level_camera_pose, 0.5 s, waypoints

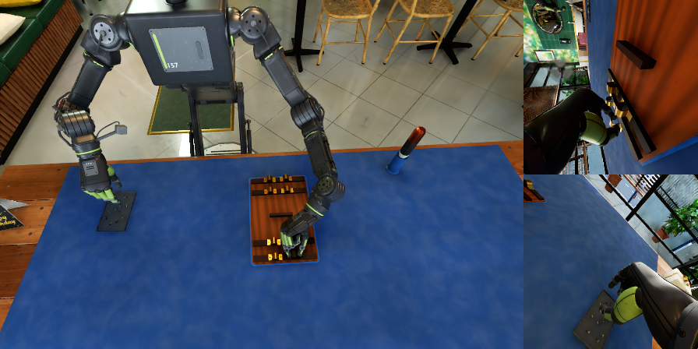R -459 691 379, 0 100 0, 21 0 -98, 23, tips 16 20 124, 15 74 126, 7 43 74, -10 40 66, -21 39 59. L 78 791 222, 2 67 -74, 100 0 4, 6, tips 15 -32 124, 16 -62 126, 7 -44 66, -10 -42 58, -21 -41 53. Base. Camera 824, -2 85 53, 100 2 0
R385673345500600500521500402023t500500500i500500500m500500500r500500500l500500500 L519698306502567426600500504006t500500500i500500500m500500500r500500500l500500500 B500500500

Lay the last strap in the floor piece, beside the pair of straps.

Rl501500499 L520699305502567426600501504000t501495499i500506498m500500501
